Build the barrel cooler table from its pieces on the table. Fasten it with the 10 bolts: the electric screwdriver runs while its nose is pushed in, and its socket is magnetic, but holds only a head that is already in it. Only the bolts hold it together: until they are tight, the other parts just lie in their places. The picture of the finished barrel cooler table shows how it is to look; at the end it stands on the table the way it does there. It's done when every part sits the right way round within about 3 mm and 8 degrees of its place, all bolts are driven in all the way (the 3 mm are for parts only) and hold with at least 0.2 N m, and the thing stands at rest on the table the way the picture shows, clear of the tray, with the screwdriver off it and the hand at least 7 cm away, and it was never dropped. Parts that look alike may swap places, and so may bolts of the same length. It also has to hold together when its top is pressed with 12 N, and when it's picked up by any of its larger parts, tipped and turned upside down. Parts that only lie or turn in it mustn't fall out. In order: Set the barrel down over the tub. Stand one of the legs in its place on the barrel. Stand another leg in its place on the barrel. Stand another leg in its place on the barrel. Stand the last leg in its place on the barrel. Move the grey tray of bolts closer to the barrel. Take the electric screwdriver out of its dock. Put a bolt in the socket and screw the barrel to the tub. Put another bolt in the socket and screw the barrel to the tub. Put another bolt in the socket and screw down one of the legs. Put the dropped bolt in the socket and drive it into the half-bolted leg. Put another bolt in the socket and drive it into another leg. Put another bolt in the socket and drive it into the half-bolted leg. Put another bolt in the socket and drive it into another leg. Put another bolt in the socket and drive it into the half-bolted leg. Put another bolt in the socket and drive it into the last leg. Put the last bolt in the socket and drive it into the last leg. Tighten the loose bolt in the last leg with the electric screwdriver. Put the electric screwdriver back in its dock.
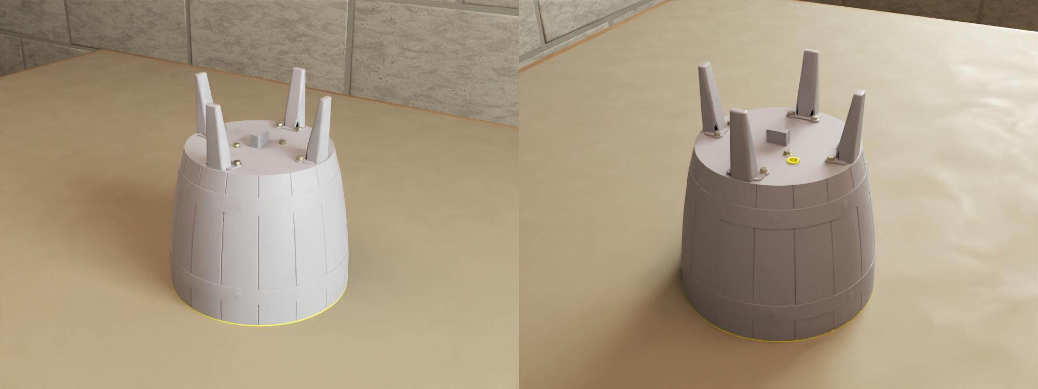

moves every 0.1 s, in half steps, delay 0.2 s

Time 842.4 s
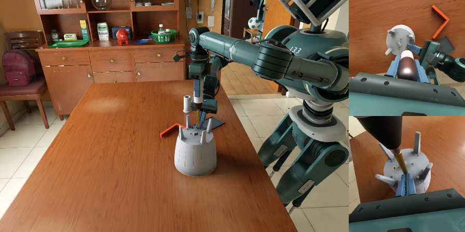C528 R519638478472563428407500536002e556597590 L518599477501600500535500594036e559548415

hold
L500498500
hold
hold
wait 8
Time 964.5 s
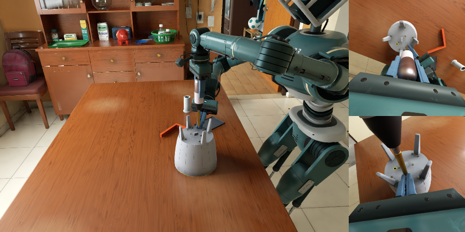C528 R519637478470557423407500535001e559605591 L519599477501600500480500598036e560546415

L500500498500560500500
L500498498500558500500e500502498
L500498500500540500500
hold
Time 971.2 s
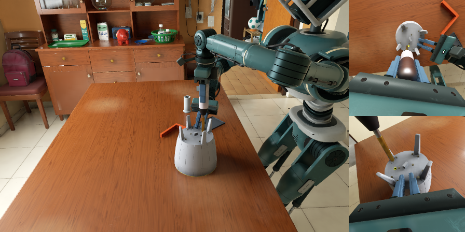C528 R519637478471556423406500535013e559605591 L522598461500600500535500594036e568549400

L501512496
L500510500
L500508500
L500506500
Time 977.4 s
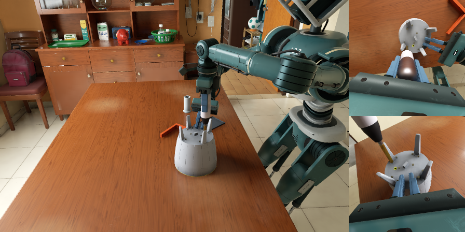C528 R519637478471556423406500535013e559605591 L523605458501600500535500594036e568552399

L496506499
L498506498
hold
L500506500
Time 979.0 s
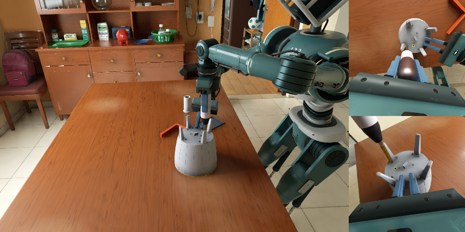C528 R519637478471556423406499535013e559605591 L523605458501600500535500594036e568552399

hold
L498508498
hold
hold
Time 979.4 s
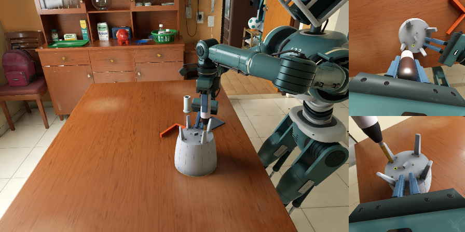C528 R519637478471556423406500535013e559605591 L523605458501600500535500594036e568552399

L500508500
hold
hold
L498508500
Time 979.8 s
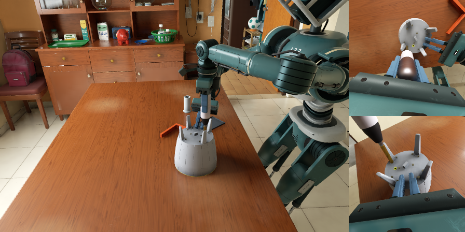C528 R519637478471556423406500535013e559605591 L523605458501600500534500594036e568552399

hold
hold
L498510500
hold
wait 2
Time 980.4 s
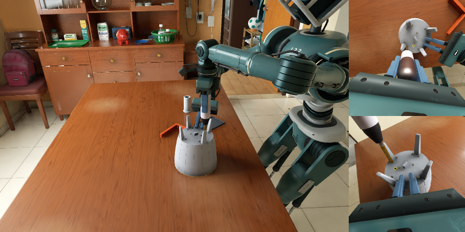C528 R519637478471556423406499535013e559605591 L523605458501600500535500594036e568552399

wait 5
L498506498
L498502498
L500498498
L500498500
hold
hold
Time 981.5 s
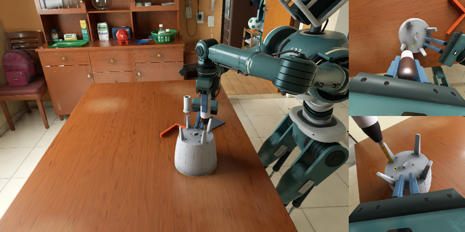C528 R519637478471556423406500535013e559605591 L523605458501600500535500594036e569552399

hold
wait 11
L498496500
L498488500
L494478499
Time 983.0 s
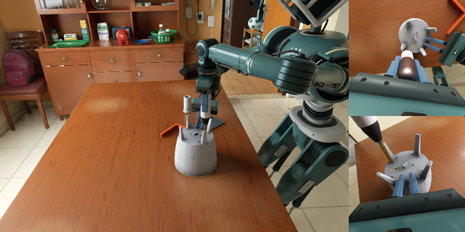C528 R519637478471556423406500535013e559605591 L523605458501600500535500594036e569552398

L489468496
L479480490
L470496484
L477510487
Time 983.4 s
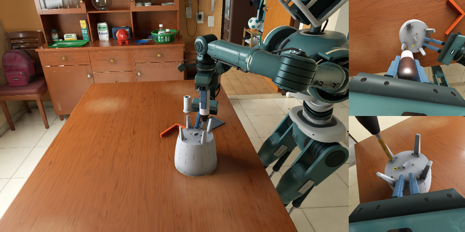C528 R519637478471556423406500535013e559605591 L522600457501600500535500594036e568551399

L489514494
L498512500
L500508500
L500504500
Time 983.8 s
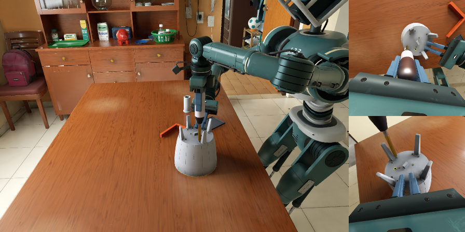C528 R519637478471556423406500535013e559605591 L518603455501600500535500594036e568552400

L500502500
L500502500
hold
hold
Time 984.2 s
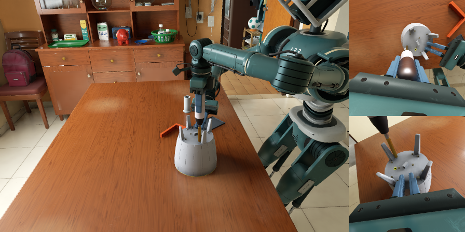C528 R519637478471556423406500535013e559605591 L518604455501600500535500594036e567552400

hold
hold
hold
hold
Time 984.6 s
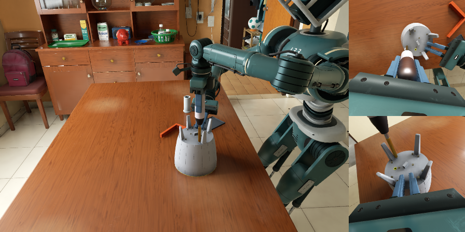C528 R519637478471556423406500535013e559605591 L518604455501600500535500594036e567552400

hold
hold
hold
hold
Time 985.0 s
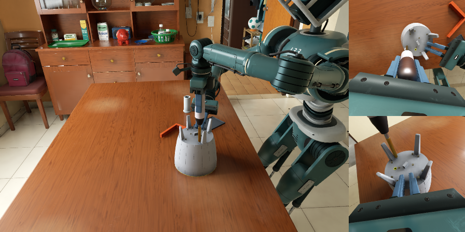C528 R519637478471556423406500535013e559605591 L518604455501600500535500594036e568552400

hold
hold
hold
hold
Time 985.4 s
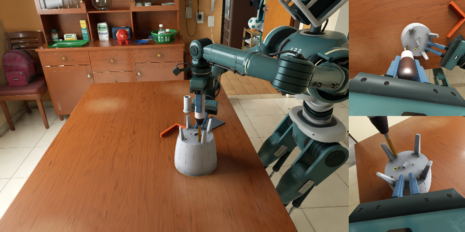C528 R519637478471556423406500535013e559605591 L518604455501600500535500594036e568552400

hold
L500500502
hold
L502500502
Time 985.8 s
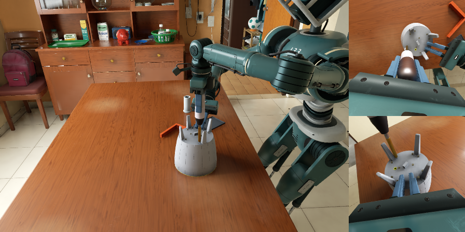C528 R519637478471556423406500535013e559605591 L518604455501600500535500594036e568552400

hold
L502496502
hold
L500496502
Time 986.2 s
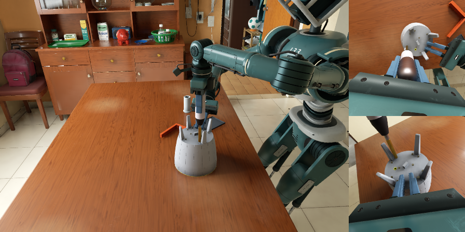C528 R519637478471556423406500535013e559605591 L518604456500600500535500594036e568552399

L498496500
hold
hold
hold
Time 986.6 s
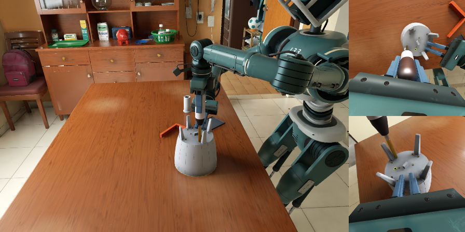C528 R519637478471556423406500535013e559605591 L518604456501600500535500594036e567552400

hold
hold
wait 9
L500500500
L500502500
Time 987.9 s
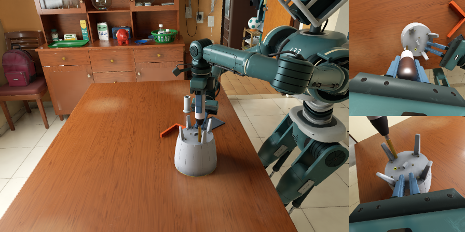C528 R519637478471556423406500535013e559605591 L518604456501600500535500594036e567552400

L500506500
L500508500
L500510500
hold
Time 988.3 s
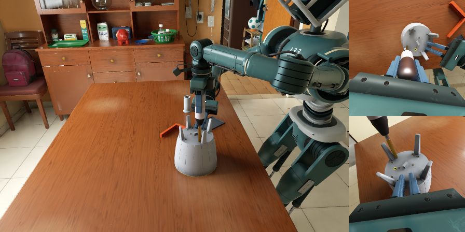C528 R519637478471556423406499535013e559605591 L518604456500600500535500594036e567553400

L500510500
hold
L500510500
hold
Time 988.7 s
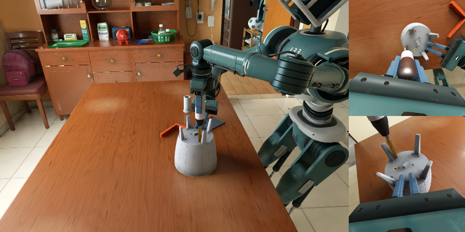C528 R519637478470556423406499535013e559605591 L518605456500600500535500594036e567553400

hold
hold
L500510498
hold
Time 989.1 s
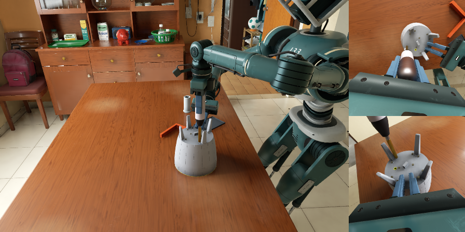C528 R519637478470556423406499535013e559605591 L518605456500600500535500594036e567553400

hold
hold
L500510500
hold
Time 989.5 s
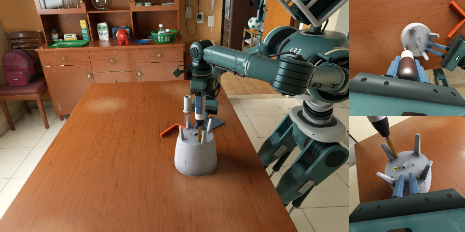C528 R519637478470556423406499535013e559605591 L518605456500600500535500594036e567553399

hold
hold
hold
hold
